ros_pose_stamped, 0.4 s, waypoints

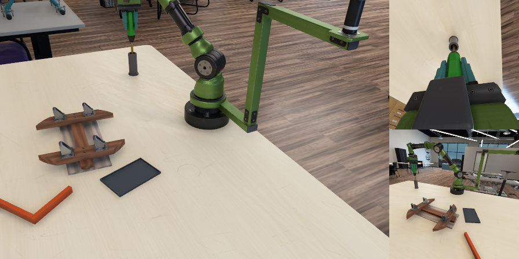R 109 -497 227, 0 0 -100, -97 23 0, 34. Camera 602 977 674, -42 -74 -54, -88 47 3
pose: {position: {x: 0.1092, y: -0.4966, z: 0.2268}, orientation: {x: 0.621, y: -0.784, z: -0.002, w: 0.000}}
gripper: {position: 0.0338}

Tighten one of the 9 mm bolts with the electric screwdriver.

pose: {position: {x: 0.1206, y: -0.4913, z: 0.2746}, orientation: {x: 0.632, y: -0.775, z: 0.001, w: 0.001}}
gripper: {position: 0.0000}
